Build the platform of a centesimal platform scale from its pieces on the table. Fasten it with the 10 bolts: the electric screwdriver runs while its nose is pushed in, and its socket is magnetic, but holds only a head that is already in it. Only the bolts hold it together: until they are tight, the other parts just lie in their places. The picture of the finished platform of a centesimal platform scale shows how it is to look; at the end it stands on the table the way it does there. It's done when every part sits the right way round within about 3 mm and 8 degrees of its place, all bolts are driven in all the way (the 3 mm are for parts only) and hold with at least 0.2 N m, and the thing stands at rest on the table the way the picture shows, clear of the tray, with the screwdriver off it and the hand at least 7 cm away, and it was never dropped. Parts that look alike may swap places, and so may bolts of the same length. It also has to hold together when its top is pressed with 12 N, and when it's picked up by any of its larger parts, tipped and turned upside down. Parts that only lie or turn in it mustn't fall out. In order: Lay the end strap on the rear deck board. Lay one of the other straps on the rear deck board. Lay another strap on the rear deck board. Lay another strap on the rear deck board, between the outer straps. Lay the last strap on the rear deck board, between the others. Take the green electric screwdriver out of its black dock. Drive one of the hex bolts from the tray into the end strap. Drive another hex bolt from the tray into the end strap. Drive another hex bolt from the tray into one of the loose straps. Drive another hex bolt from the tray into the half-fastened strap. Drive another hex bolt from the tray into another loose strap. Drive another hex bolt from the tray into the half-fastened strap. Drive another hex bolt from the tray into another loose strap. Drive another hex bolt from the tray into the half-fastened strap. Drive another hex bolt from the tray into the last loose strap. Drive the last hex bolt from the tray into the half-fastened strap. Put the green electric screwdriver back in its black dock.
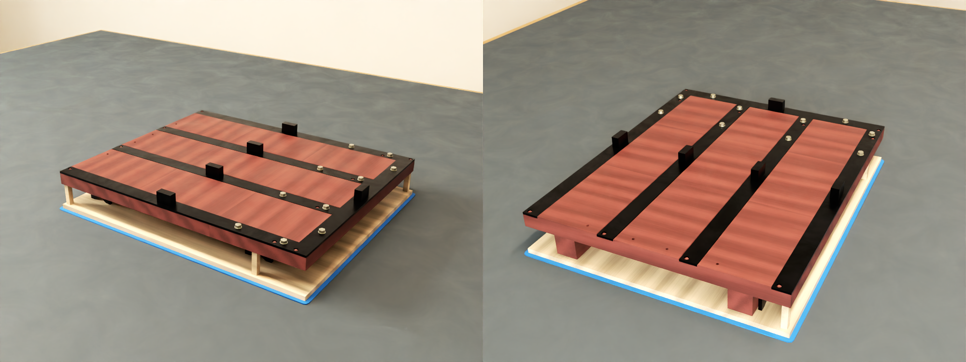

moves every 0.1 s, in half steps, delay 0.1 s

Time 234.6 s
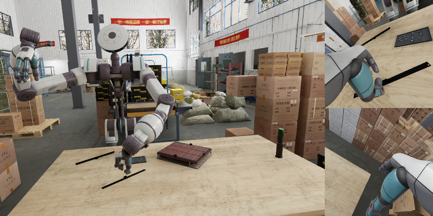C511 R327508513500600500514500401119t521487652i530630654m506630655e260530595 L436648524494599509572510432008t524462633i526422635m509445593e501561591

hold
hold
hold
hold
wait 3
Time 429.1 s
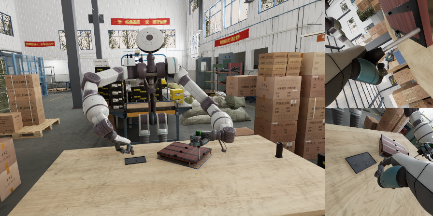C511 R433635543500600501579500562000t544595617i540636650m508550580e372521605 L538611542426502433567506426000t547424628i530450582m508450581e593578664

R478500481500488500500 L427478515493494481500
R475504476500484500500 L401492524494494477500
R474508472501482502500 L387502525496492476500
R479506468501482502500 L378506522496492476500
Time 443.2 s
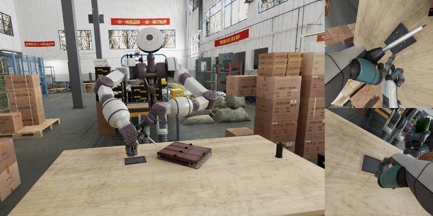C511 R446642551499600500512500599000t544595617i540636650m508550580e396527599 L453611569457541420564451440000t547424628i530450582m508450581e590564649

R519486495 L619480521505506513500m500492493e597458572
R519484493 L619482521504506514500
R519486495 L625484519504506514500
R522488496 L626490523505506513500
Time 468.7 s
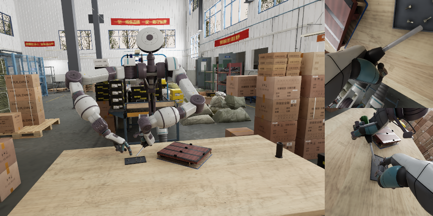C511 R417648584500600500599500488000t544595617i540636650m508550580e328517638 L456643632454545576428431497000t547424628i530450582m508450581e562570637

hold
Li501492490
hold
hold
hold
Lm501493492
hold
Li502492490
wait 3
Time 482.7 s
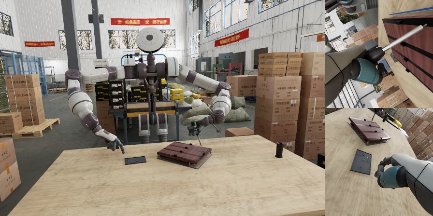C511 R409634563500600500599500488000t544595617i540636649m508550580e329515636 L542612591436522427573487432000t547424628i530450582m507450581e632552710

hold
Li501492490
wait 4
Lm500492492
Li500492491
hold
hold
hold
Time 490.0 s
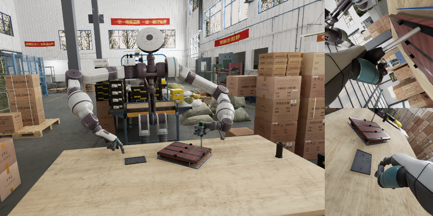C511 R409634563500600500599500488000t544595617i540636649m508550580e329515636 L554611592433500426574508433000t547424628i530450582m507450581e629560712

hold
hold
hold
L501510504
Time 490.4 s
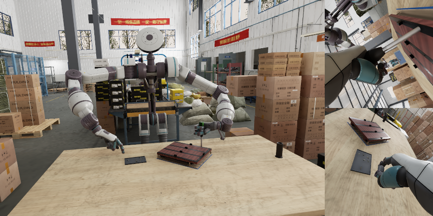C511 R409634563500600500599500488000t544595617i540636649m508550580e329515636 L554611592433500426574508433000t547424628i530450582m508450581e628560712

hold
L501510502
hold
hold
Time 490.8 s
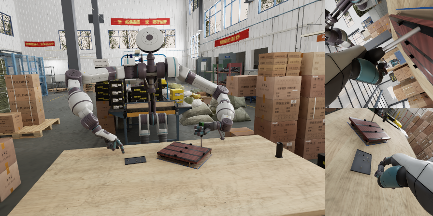C511 R409634563500600500599500488000t544595617i540636649m508550580e329515636 L554611592432500426574507433000t547424628i530450582m508450581e628560712

Lm500492493
hold
hold
hold
Le459580533
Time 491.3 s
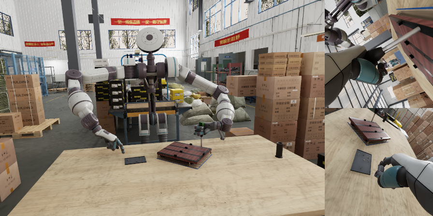C511 R409634563500600500599500488000t544595617i540636649m508550580e329515636 L554611592433501426574507433000t547424628i530450582m508450581e628560712

hold
hold
hold
L502510501i502492491
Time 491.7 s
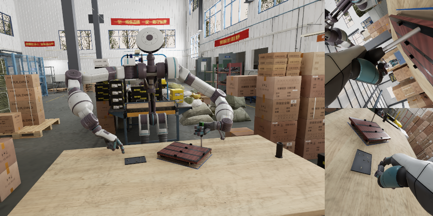C511 R409634563500600500599500488000t544595617i540636649m508550580e329515636 L554611592432501426573507432000t547424628i530450582m508450581e624569717

hold
hold
hold
hold
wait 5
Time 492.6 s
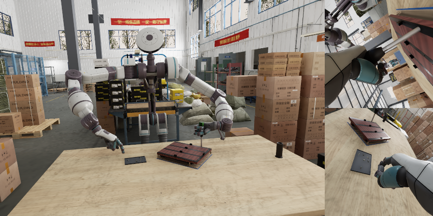C511 R409634563500600500599500488000t544595617i540636649m508550580e329515636 L554611592432501426574507433000t547424628i530450582m508450581e624569717

Li501492490
Lm500492493
hold
hold
hold
hold
hold
hold
hold
hold
Lm501492492
hold
hold
hold
hold
hold
hold
hold
hold
hold
hold
hold
hold
Lm500493492
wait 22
L501496502
L499474502496502501500
R500498500 L481458505495506495500
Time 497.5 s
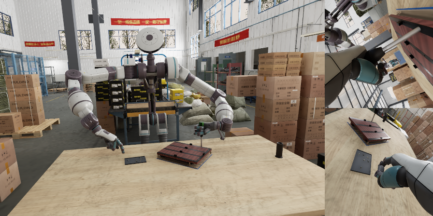C511 R409634563500600500599500488000t544595617i540636649m508550580e329515636 L554610592432500426574507433000t547424628i530450582m508450581e624569717

L453448508493510487500
R501500502 L420456509491514480500
R501504502500498500500 L396472505492516477500
R504504501500494500500 L380484500492516477500
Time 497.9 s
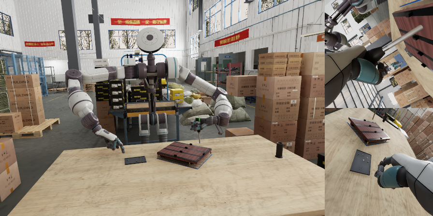C511 R409634563500600500599500488000t544595617i540636649m508550580e329515636 L545601594428502431569498428000t547424628i530450582m508450581e627565716

R508504500500492500500 L374494502493514479500
R511504501502492499500 L375500504493514479500
R513504501502490499500 L375506504493514479500
R513502501500488500500 L376506501491514480500
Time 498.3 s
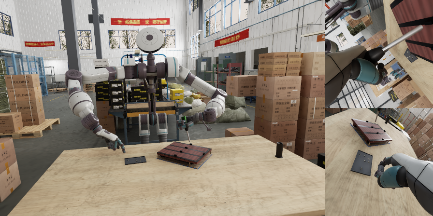C511 R410634563500600500600500493000t544595617i540636649m508550580e330515635 L518600594422508438560483422000t547424628i530450582m508450581e623568706

R515504502500488500500 L376508501491514480500
R515506500500488500500 L377510503493512479500
R515508502500488500500 L373514506493512479500e456512420
R515508502500488500500 L373518506491512480500
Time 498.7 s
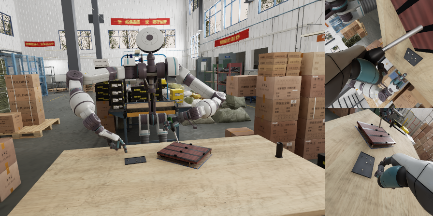C511 R414635563500600500600500502000t544595617i540636649m508550580e332517632 L492601595418513445549469419000t547424628i530450582m508450581e615573692

R515508502500488500500 L377520505489512480500
R515512502500486500500 L379524505489512480500
R517512502500486500500 L377526505489514480500
R521514501500486500500 L377530505489514480500m499492492
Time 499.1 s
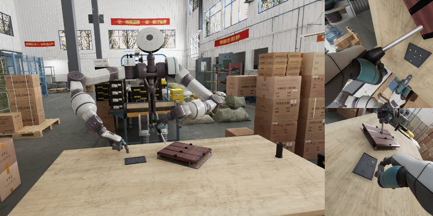C511 R417637563500600500599500512000t544595617i540636649m508550580e335519629 L465606596415519451537456418000t547424628i530450582m508450581e603577676

R519518503500484500500 L380534507489512480500
R519520503501484502500 L380536509487512481500
R521520503501484502500 L383540510485514481500
R523522502500484500500 L387546511485514481500e406506434
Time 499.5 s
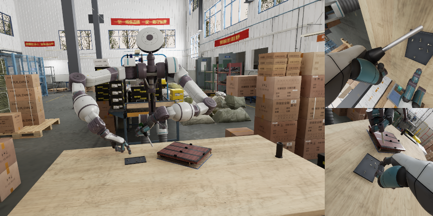C511 R421640564500600500597500523000t544595617i540636649m508550580e340521626 L439613597413524457523444421000t547424628i530450582m507450581e586580660

R524528504500484500500 L393556509482514480500
R522528505500484500500 L406566510482514480500m501493492
R519522503500486500500 L422576510483514482500
R515516502500490500500 L449574511486510485500
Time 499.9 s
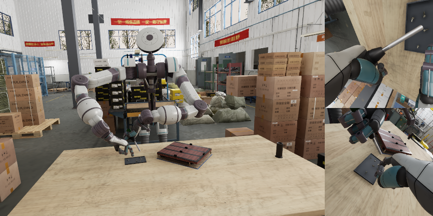C511 R426645564500600500594500534000t544595617i540636649m508550580e346525621 L416625600412529464507431428000t547424628i530450582m507450581e566583648

R511512503 L479564514489506488500
R504506501500498500500 L499546511494504491500
L502530506
L499516502
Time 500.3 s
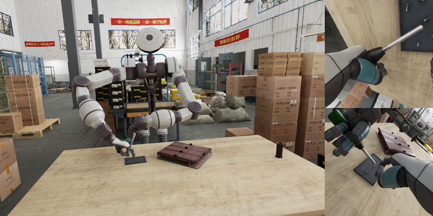C511 R428648565500600500592500539000t544595617i540636649m508550580e349527620 L409638602412532466498425434000t547424628i530450582m508450581e557585647

hold
L500500500
hold
hold
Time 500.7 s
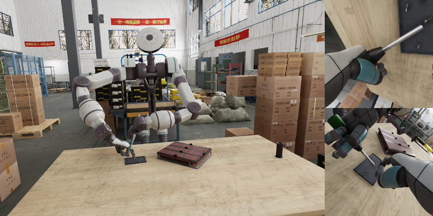C511 R428648565500600500592500539000t544595617i540636649m508550580e349528620 L409641602412533467497425434000t547424628i530450582m508450581e556586647

hold
hold
hold
hold
Lm500492492
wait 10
Lm499492493
hold
hold
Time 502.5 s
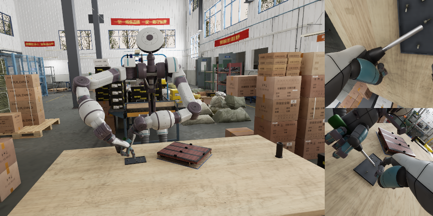C511 R428648565500600500592500539000t544595617i540636649m508550580e349528620 L409641602412533467497425434000t547424628i530450582m507450581e556586647

hold
Lm500493492
hold
hold
hold
Lm501493492
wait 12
Lm500492492
hold
hold
hold
hold
hold
hold
hold
Lm499493492
hold
hold
Li501492490
hold
R502500501
R509502502 L504500499m500492492
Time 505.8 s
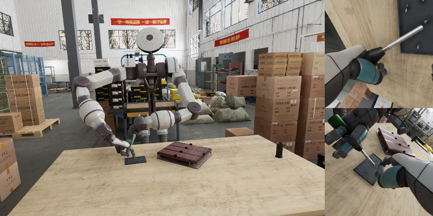C511 R428648565500600500592500539000t544595617i540636649m508550580e349528620 L409641602412533467497425434000t547424628i530450582m507450581e556586647

R516506504 L505500497
R519512508 L507502496m501493492
R519518510 L507504496
R517522508 L506506498
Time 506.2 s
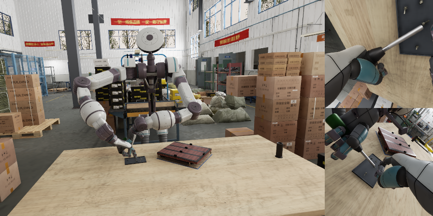C511 R431650566500600501592500539000t544595617i540636649m508550580e350528619 L410641601412533467497425434000t547424628i530450582m508450581e557586647

R512522505 L502504499
R505522503 L502504499
R501520502 L501504498
R500514500 L501506498
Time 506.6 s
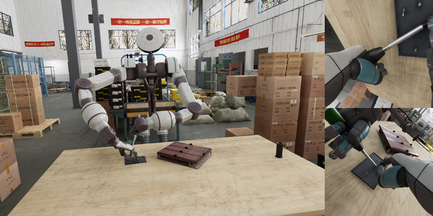C511 R433654567500600501592500539000t544595617i540636649m508550580e352531618 L411642601412533467497425434000t547424628i530450582m508450581e557586648

R500508500 L501506498
R500506500
hold
L501500498
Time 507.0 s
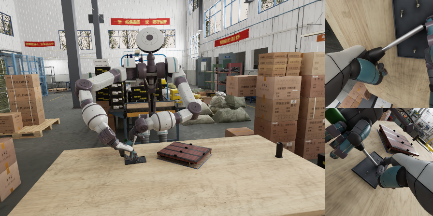C511 R433656567501600501592499539000t544595617i540636649m508550580e353533618 L411643601412533466497425434000t547424628i530450582m508450581e557586648

Ri500500501 L501500496
L503498495
L505498495
hold
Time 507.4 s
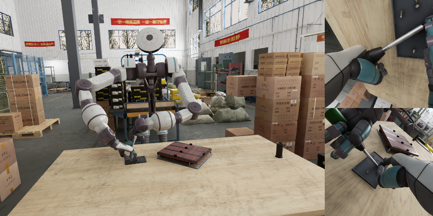C511 R433656567501600501592499539000t544595617i540637650m508550580e353533618 L411643600412534466497425434000t547424628i530450582m508450581e557586648

R502502501i501501499
R502498499 L503498497
R501492498 L501494498
R497480495i501499500 L500490500
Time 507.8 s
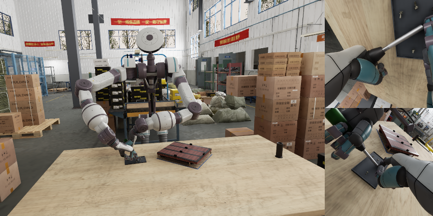C511 R433655567501600501592499539000t544595617i540638649m508550580e353533618 L411643600412534466497425434000t547424628i530450582m508450581e557586648

R490472492 L497486503499500498500
R483470492 L495486505
R480474493i499500500 L494486508
R481482497 L496490507
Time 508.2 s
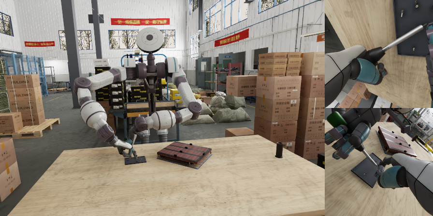C511 R431650565500600500592500539000t544595617i541636649m508550580e351530619 L411641600412534466497425434000t547424628i530450582m508450581e557585647

R485488500 L497492505m500492492
R492494500
hold
hold
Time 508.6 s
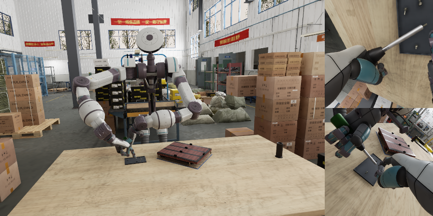C511 R428648565500600500592500539000t544595617i540636649m508550580e348528620 L410639601412534466497425434000t547424628i530450582m508450581e557585647

L500498500
hold
hold
hold
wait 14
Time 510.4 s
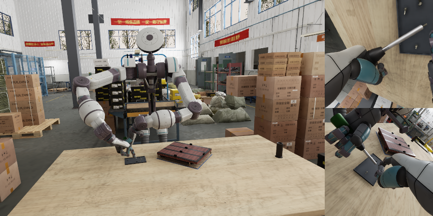C511 R428648565500600500592500539000t544595617i540636649m508550580e349528620 L410639601412534466497425434000t547424628i530450582m508450581e557585647

Lm499492493
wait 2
L500496500
L499482498502500499500m500493492
L503464495504498499500
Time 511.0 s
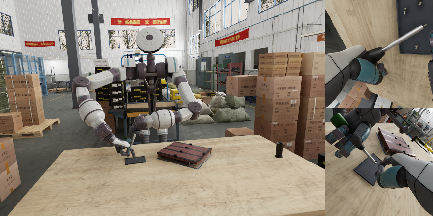C511 R428648565500600500592500539000t544595617i540636649m508550580e349528620 L410639601412534466497425434000t547424628i530450582m507450581e557585647

L513444486510494499500e516476483
R500498500 L530432480515490502500
R499496498 L562430476519488503500m501493492
R498492494 L590434472522486505500i502492490
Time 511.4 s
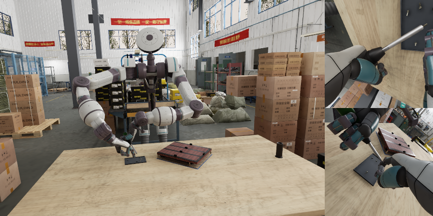C511 R428648565500600500592500539000t544595617i540636649m508550580e348528620 L413629599413535464501429429000t547424628i530450582m507450581e561582645

R499486490 L606442472522486505500
R498482486 L611452473520488505500
R498480484 L613458475519490508500i501493491
R496482485 L618464475517490508500
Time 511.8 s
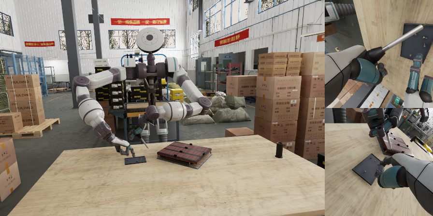C511 R428645563500600500592500539000t544595617i540636649m508550580e348527620 L434616593416537461511441420000t548424628i530450582m508450581e577576649

R495482487 L620470477515490509500
R494480485 L622472478515490509500i501492490
R494480483 L625476480515492511500
R494482483 L623478480515492511500e568476553
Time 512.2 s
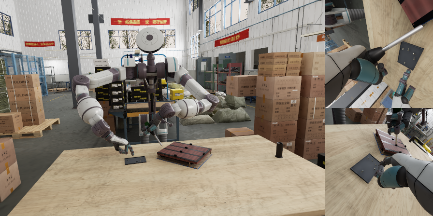C511 R427641559500600500592500539000t544595617i540636649m508550580e348525619 L459610588417537458521451415000t547424628i530450582m508450581e594572659

R496486485 L622482483513490511500i501493491
R496486485 L620480483513490509500
R496488485 L622482485513492511500i501492490
R494488483 L624484482511492512500
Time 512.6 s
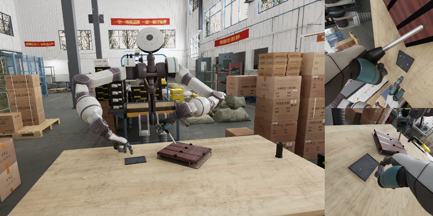C511 R426638556500600500592500539000t544595617i540636649m508550580e349524619 L485605584417534456531462413000t547424628i530450582m508450581e608567670

R495492481 L624490482511492512500m499493492
R495494481 L619492481511492512500i501493491
R495496481 L619500481510490514500
R495496481e514494490 L617508480510490514500i501492491
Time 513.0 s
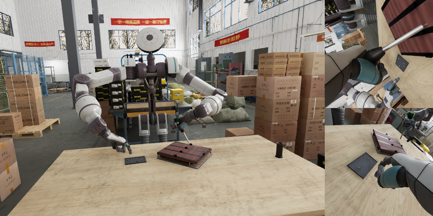C511 R424636552500600501592500539000t544595617i540636649m508550580e351524618 L511602581417531454539473412000t547424628i530450582m507450581e616564680

R495496483 L608516480510490516500
R496494485 L592520480508490514500
R496500491501500502500 L561534488505492511500
R498500494 L531536492504496507500m500493492
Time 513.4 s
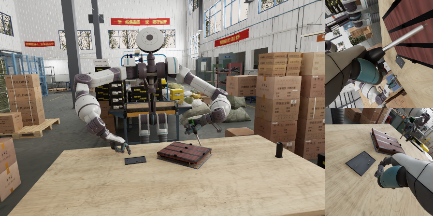C511 R424635548500600501592500539000t544595617i540636649m508550580e353523616 L534605576417524450548483414000t547424628i530450582m507450581e619564686

R499498496 L509528496503498503500
L500518500m501493492
L499510502
hold
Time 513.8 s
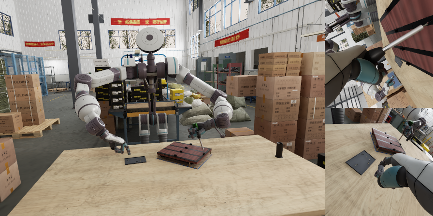C511 R423635547500600501592500539000t544595617i540636649m508550580e354523615 L538611575417521448550487414000t547424628i530450582m507450581e617567686

Li501493491
hold
Li501492491
hold
hold
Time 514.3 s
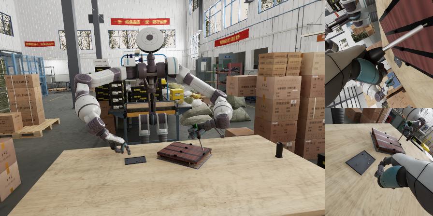C511 R423635547500600501592500539000t544595617i540636649m508550580e354523616 L538611575417521448550487415000t547424628i530450582m508450581e617567686

Li501493491
hold
hold
hold
hold
hold
Lm500492493
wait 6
Lm499493492
hold
hold
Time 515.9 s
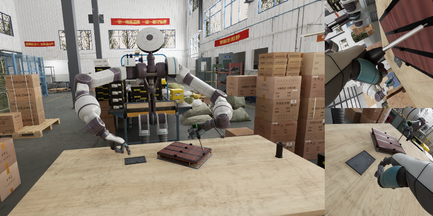C511 R423635547500600501592500539000t544595617i540636649m508550580e354523616 L538611575417521448550487415000t547424628i530450582m507450581e617567686

hold
Lm500493492
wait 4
Lm501493492
hold
hold
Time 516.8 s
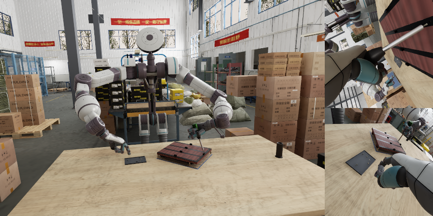C511 R423635547500600501592500539000t544595617i540636649m508550580e354523616 L538611575417521448550487415000t547424628i530450582m507450581e617567686

hold
hold
hold
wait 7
Lm500492492
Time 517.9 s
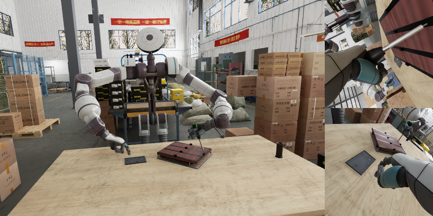C511 R423635547500600501592500539000t544595617i540636649m508550580e354523616 L538611575417521448550487415000t547424628i530450582m508450581e617567686

hold
Li500493491
hold
L500500500
L502502499i501493491
L502504499
L502506499
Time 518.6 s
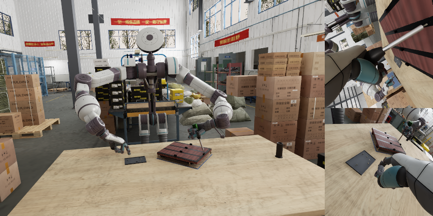C511 R423635547500600501592500539000t544595617i540636649m508550580e354523616 L538611575417521448550487415000t547424628i529450582m508450581e617567686

L500506500
L500506500
L498504501
L496504501m499492492
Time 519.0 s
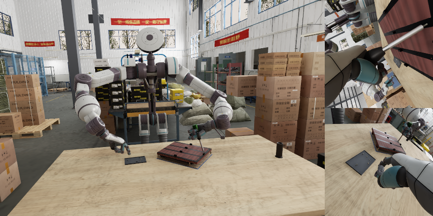C511 R423635547500600501592500539000t544595617i540636649m508550580e354523616 L538613575417521448550487414000t547424628i529450582m508450581e616567686

L496502501
L496502501
L496500501
L496500501m500493492
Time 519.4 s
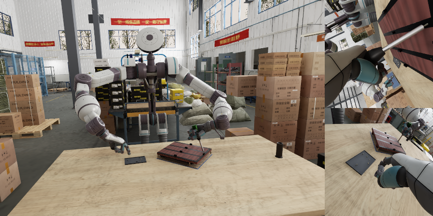C511 R423635548500600501592500539000t544595617i540636649m508550580e354523616 L538614575417522448550487415000t547424628i529450582m507450581e616568686

L500498500501500504500m501493492
L512494497503500512500
L521488494505500517500
L529488492504500522500i502493491
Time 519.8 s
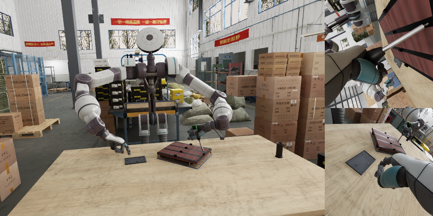C511 R423634548500600501592500539000t544595617i540636649m508550580e354523616 L538613575417520448550489414000t547424628i529450582m507450581e615568685

L531488494504498522500
L530488494504498522500
L530488494504500522500
L530490496504500522500
